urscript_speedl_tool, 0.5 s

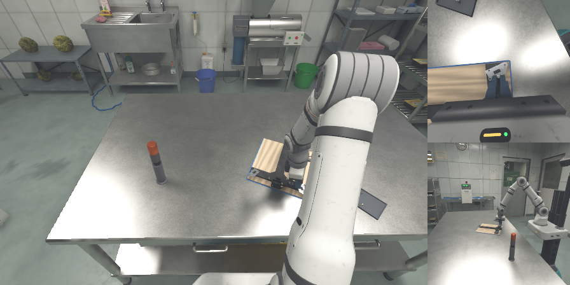R 339 687 485, 26 96 -10, -42 2 -91, 6. Base. Head 0 43. Camera 731, 0 69 73, 100 0 0

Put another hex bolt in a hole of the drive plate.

speedl(in_tool([-0.003, 0.000, 0.008, 0.00, 0.00, 0.00]), a=5)
rq_move(246)
set_base([0.000, 0.000, 0.000])
set_head([0.00, 0.00])
